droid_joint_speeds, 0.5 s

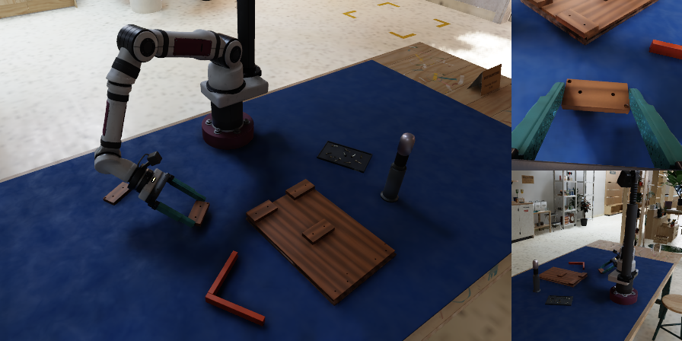R joints 72 63 92 29 85 -1, 280 -260 32, 61 60 -52, 70 -72 0, 75. Camera 923 -510 741, -63 42 -65, 55 83 1

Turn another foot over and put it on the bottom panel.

[-0.43, -0.63, 0.42, 0.11, -0.69, 0.74, 0.19]
